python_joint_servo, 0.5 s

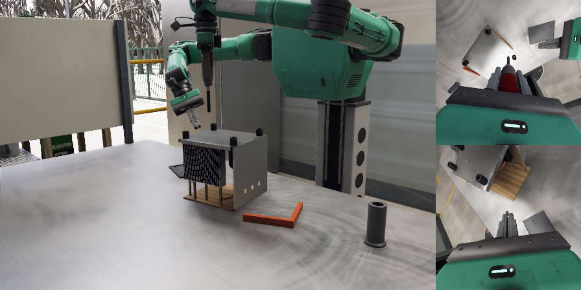R joints 83 66 -99 118 -74 43 -6, 509 -192 185, 11 65 -75, 74 -56 -38, 2. L joints 98 9 -82 86 97 -100 34, 562 -62 367, 0 0 -100, -70 -72 0, 34. Torso joints 650. Camera 1343 864 438, -64 -73 -24, -75 67 -3
right.servo_j([1.442, 1.146, -1.720, 2.060, -1.293, 0.743, -0.102])
right.gripper.move(0.002)
left.servo_j([1.717, 0.154, -1.429, 1.501, 1.699, -1.744, 0.599])
left.gripper.move(0.034)
torso.move(0.650)

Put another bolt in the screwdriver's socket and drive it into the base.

right.servo_j([1.372, 1.162, -1.603, 2.035, -1.102, 0.763, -0.603])
right.gripper.move(0.000)
left.servo_j([1.734, 0.051, -1.427, 1.460, 1.712, -1.738, 0.663])
left.gripper.move(0.024)
